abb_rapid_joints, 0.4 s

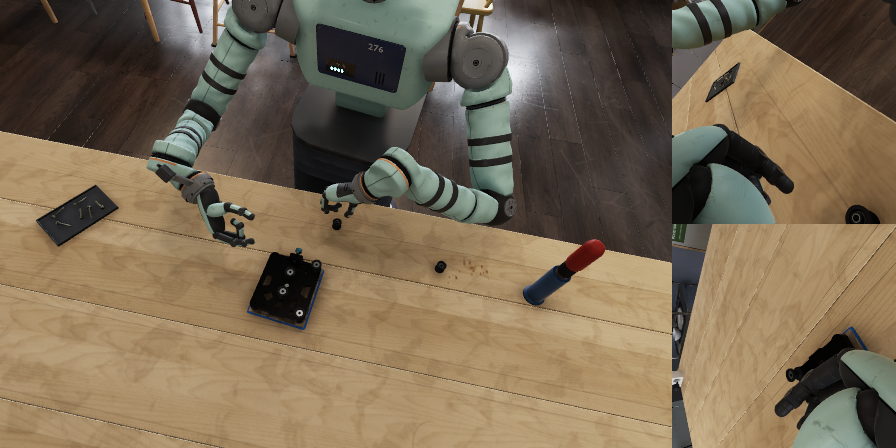R joints 32 28 -8 106 101 -74 123, 526 -74 944, 0 98 21, 57 17 -80, 21, tips 13 16 104, 13 63 106, 5 36 62. L joints 39 34 -32 129 93 -103 22, 363 50 846, -1 0 -100, -16 99 0, 21, tips 13 -16 105, 13 -62 106, 5 -37 62. Torso joints 191. Base. Camera 846 158 1554, -53 -12 -84, -32 94 7
T_ROB_R: MoveAbsJ [31.8,28.2,-7.8,106.4,101.3,-74.0,123.0], vmax, fine, tool0;
T_ROB_R: g_MoveTo 21.4;
T_ROB_R: Set_thumb [12.8,15.8,104.4];
T_ROB_R: Set_index [12.8,63.3,105.8];
T_ROB_R: Set_middle [5.1,36.4,62.3];
T_ROB_L: MoveAbsJ [38.7,34.5,-32.5,129.4,92.6,-103.2,22.3], vmax, fine, tool0;
T_ROB_L: g_MoveTo 20.7;
T_ROB_L: Set_thumb [12.6,-16.4,104.6];
T_ROB_L: Set_index [13.0,-62.3,105.8];
T_ROB_L: Set_middle [5.1,-37.0,62.3];
Set_torso [191.4];
Set_base [0.0,0.0,0.0];

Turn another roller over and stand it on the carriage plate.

T_ROB_R: MoveAbsJ [31.7,28.1,-7.8,106.3,101.2,-74.0,122.9], vmax, fine, tool0;
T_ROB_R: g_MoveTo 21.5;
T_ROB_R: Set_thumb [12.8,16.0,104.5];
T_ROB_R: Set_index [12.4,62.9,105.7];
T_ROB_R: Set_middle [4.8,36.7,61.7];
T_ROB_L: MoveAbsJ [31.3,32.2,-33.7,128.7,85.3,-100.6,15.9], vmax, fine, tool0;
T_ROB_L: g_MoveTo 20.6;
T_ROB_L: Set_thumb [12.8,-16.2,104.6];
T_ROB_L: Set_index [12.9,-62.4,105.8];
T_ROB_L: Set_middle [5.1,-37.0,62.4];
Set_torso [192.2];
Set_base [0.0,-0.2,0.0];
